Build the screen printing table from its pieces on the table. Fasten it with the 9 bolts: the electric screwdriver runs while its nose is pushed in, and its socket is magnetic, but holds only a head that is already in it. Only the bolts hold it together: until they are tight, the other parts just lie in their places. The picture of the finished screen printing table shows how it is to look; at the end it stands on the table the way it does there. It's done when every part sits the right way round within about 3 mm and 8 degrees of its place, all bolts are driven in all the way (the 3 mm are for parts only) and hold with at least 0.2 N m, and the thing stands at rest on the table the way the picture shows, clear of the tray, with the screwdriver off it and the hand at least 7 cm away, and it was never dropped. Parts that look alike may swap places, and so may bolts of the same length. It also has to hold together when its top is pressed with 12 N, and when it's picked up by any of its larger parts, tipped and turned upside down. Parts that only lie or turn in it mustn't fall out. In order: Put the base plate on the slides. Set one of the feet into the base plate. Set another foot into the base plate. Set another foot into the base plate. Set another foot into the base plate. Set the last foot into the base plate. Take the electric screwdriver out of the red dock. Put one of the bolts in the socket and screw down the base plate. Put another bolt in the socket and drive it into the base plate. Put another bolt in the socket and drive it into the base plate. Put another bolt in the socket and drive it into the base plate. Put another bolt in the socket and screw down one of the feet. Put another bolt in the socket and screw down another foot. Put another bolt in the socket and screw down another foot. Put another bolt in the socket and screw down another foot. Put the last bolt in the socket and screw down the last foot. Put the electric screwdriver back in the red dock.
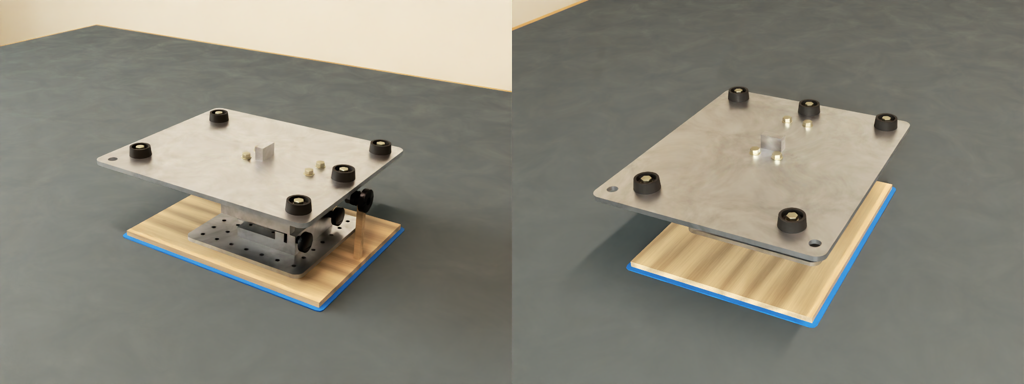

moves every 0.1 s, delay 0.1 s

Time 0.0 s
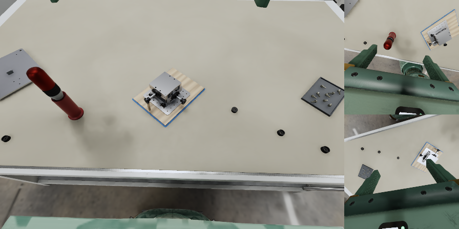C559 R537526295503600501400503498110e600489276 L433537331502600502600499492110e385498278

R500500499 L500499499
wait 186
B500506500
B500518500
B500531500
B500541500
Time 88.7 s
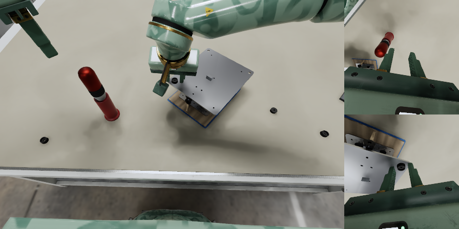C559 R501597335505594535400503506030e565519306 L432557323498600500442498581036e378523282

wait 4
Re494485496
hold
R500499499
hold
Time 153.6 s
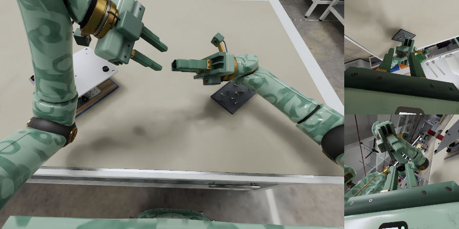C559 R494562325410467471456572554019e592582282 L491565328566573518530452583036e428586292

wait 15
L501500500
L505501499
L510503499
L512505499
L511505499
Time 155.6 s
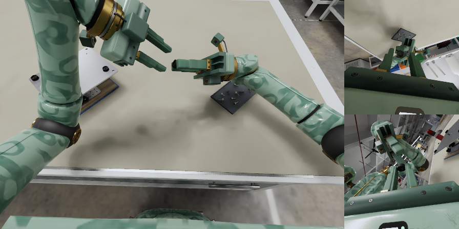C559 R494562325410467471456572554019e592582283 L494566328566573518530452583036e430586291

L510504499
L508504499
L505502499
L502500499500500500479
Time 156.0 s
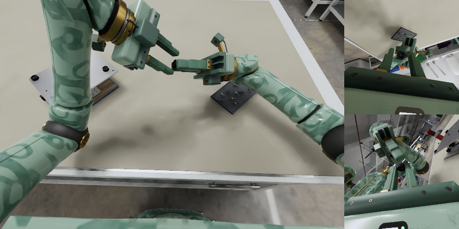C559 R494562325410467471456572554019e592582283 L498568328566573518530452583036e434588290

hold
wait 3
L499500499500500500496
hold
L500499500
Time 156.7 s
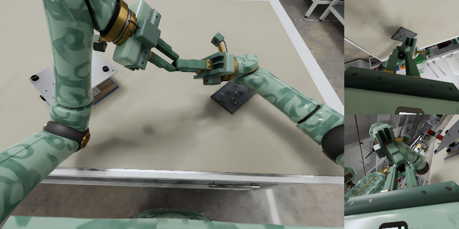C559 R494562325410467471456572554019e592582282 L499568328566573518530452583019e435588290

L500499500
Le506502498
hold
hold
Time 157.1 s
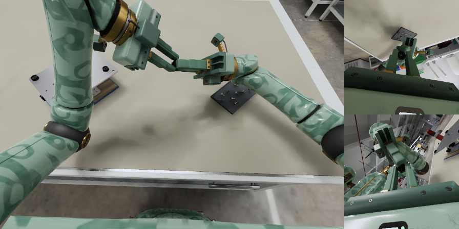C559 R494562325410467471456572554019e592582282 L499568328566573518530453583019e436589290

hold
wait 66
R500499499500500500517
hold
hold
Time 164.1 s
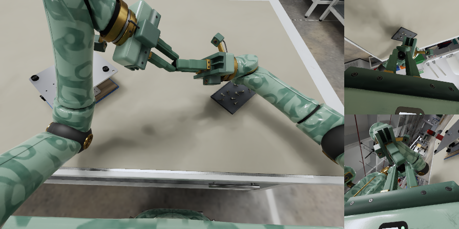C559 R494562325410467471456572554030e592582282 L499568328566573518530453583019e436589290

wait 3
R501500499
R506503499 L495497499
R513506499501500499500 L489494500499499499500
R522505498506500491500 L482495504493493499500
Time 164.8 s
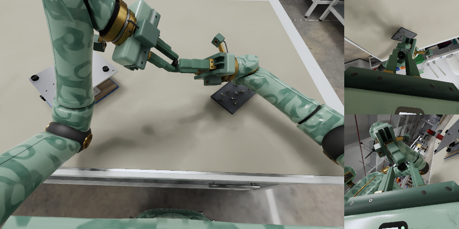C559 R496562325410467471456572554036e592582282 L498568328565573518530453583019e435588290

R530502496512501481500 L476497508486485499500
R534498495516501474500 L475500511481479499500
R535496495518500471500 L476503512478476499500
R535495496519498469500 L477506513477474499500e475490502
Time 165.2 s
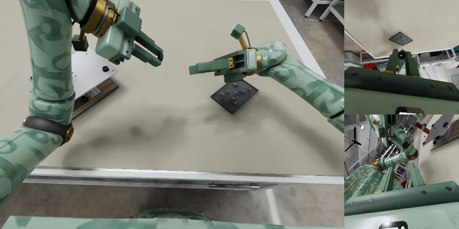C559 R506565323405494470475571565036e605572280 L488567331563576517512469594019e424585292

R535495496519497468500 L477507513477474499500
R537494496519496468500 L477507514477473499500
R539493495519495468500 L477507515478473499500
R541493496518494468500 L477508514479473500500e481490499
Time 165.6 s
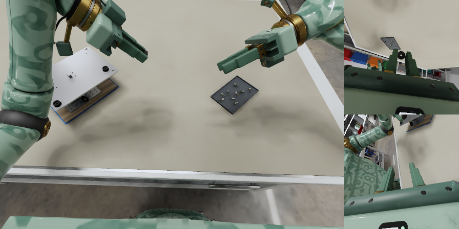C559 R521565321415545473502555584036e616551279 L478570337559580514472503596019e413580292

R542493498516492467500 L476509514479472500500
R543491498515491467500 L476508514479471500500
R542489497515491467500 L476506513480472500500
R541488496513491467500 L476505513480472500500
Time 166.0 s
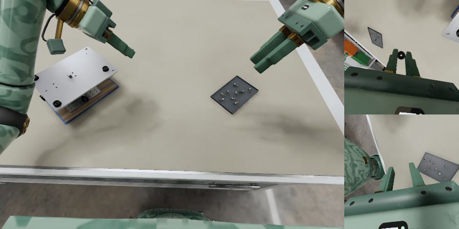C559 R540565320449584482512528595036e620535277 L467575342554584511436532570019e404575292

R539488497512491468500 L476507513480471501500e487488499
R531490497509493474500 L476507513481470501500
R522492497505495481500 L477507513482470501500
R512495498502497489500 L478506513482470501500
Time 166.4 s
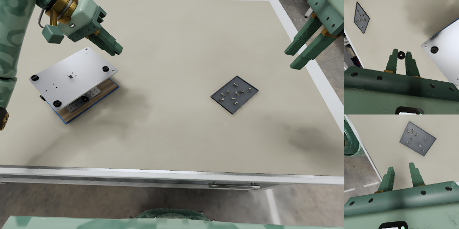C559 R557563319491599496508505600036e620522276 L457578347550586508415547524019e398569291

L478506514482470501500
L477505514482470501500
L477505514483470502500
R500499499 L477505514484469502500
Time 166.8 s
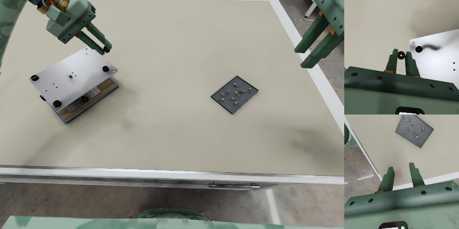C559 R561563318500600498506502600036e619519275 L447581353546589505416545471019e394563292

L477505514484469502500
L477506514484469502500
L477506514485469502500
L476507513486468503500
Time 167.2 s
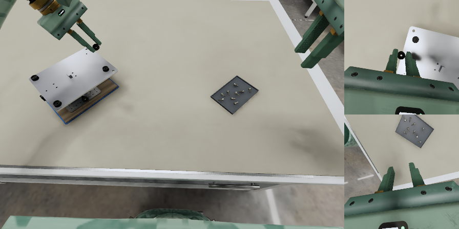C559 R561563318500600498506502600036e619519275 L437583359542591503439530426019e392557293

L476508512486468503500
L478508512487470502500
L481507512488473502500
L486506508492480502500
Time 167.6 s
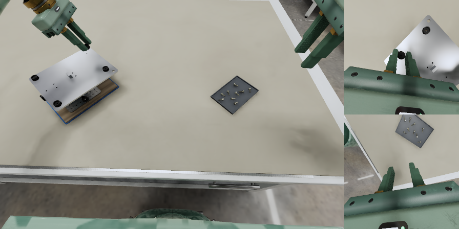C559 R561563318500600498506502600036e619519275 L428586365538592502480510402019e393552295

L492506504496489502500
L496504501499495501500
hold
hold
